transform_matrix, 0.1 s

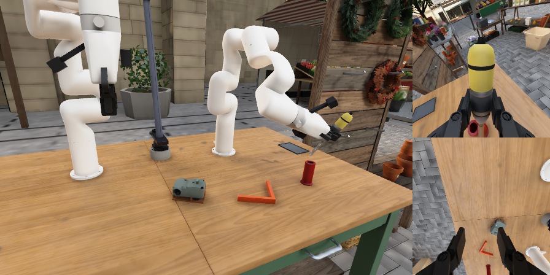R 484 -220 374, -1 -1 -100, -100 9 1, 54. L 543 477 246, 21 90 -37, 89 -33 -31, 31. Camera 1054 -230 480, -86 39 -33, 41 91 3
right matrix: -0.085 -0.996 -0.012 0.484 -0.996 0.085 -0.009 -0.220 0.010 0.012 -1.000 0.374; gripper: 0.054
left matrix: 0.405 0.891 0.207 0.543 0.267 -0.332 0.905 0.477 0.874 -0.311 -0.372 0.246; gripper: 0.031

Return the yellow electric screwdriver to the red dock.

right matrix: -0.085 -0.996 -0.012 0.484 -0.996 0.086 -0.010 -0.220 0.011 0.011 -1.000 0.374
left matrix: 0.140 0.966 0.217 0.495 0.097 -0.232 0.968 0.488 0.985 -0.114 -0.126 0.236; gripper: 0.000
